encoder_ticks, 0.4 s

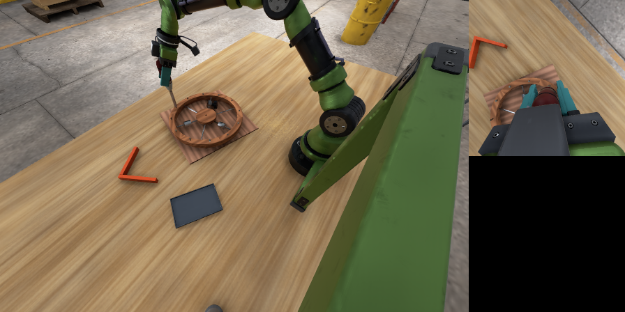R joints 4 44 21 62 -15 69 -69, 584 143 173, 23 34 -91, 85 -53 1, 39. Camera 23 444 534, 34 -44 -83, -79 -61 0
2089,2553,2282,2751,1878,2831,1262,39

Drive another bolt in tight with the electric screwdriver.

2089,2559,2282,2762,1882,2812,1266,29
